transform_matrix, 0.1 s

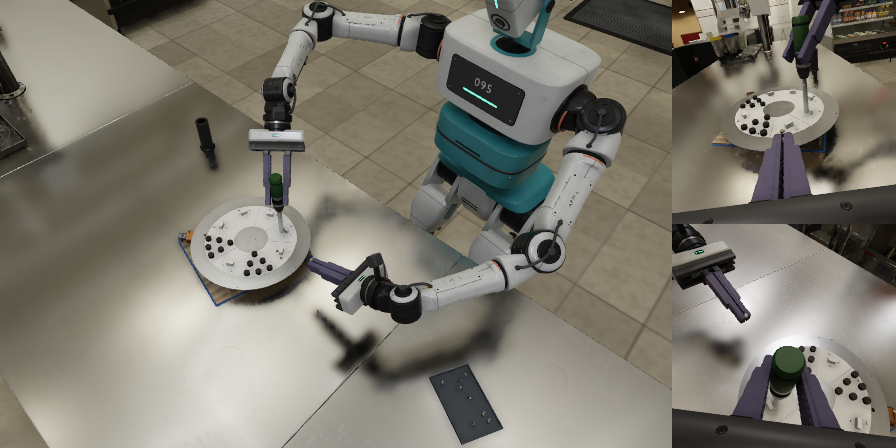R 615 -182 182, 46 54 -71, 76 -65 0, 30. L 632 -15 109, 15 -92 -35, -99 -16 0, 2. Base. Camera 1029 515 1025, -43 -49 -76, -77 64 1
right matrix: 0.461 0.760 0.458 0.615 0.538 -0.650 0.537 -0.182 0.706 -0.001 -0.708 0.182; gripper: 0.030
left matrix: 0.058 -0.986 0.153 0.632 -0.346 -0.164 -0.924 -0.015 0.936 0.001 -0.351 0.109; gripper: 0.002
base: 0.000 0.000 0.000

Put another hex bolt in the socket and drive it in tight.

right matrix: 0.461 0.760 0.458 0.615 0.539 -0.650 0.536 -0.182 0.705 0.000 -0.709 0.183; gripper: 0.000
left matrix: 0.054 -0.985 0.164 0.633 -0.329 -0.173 -0.928 -0.019 0.943 -0.004 -0.333 0.111; gripper: 0.000
